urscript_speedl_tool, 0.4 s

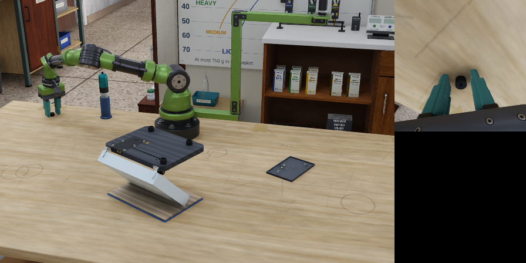R -597 821 2088, -8 99 9, -76 0 -65, 34. Camera 840, 0 40 92, 100 1 0

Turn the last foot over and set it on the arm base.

speedl(in_tool([0.001, 0.000, 0.006, 0.01, 0.00, 0.00]), a=5)
rq_move(254)
